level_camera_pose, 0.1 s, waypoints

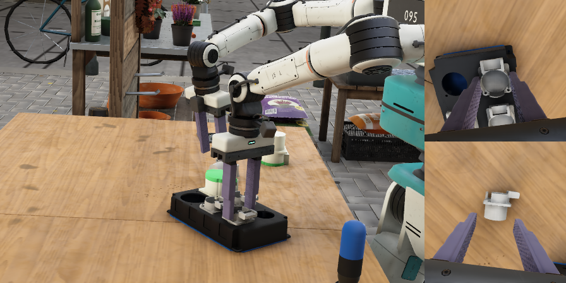R 35 523 1742, 16 98 13, 63 0 -78, 61. L 86 534 1363, 0 100 0, -79 0 -61, 46. Base. Camera 1363, 2 27 96, 100 -6 0
R509631686516598513563500422061 L521633591500600500421500439046 B500500500

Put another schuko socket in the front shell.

L521635591501600500420500439036 B499500500
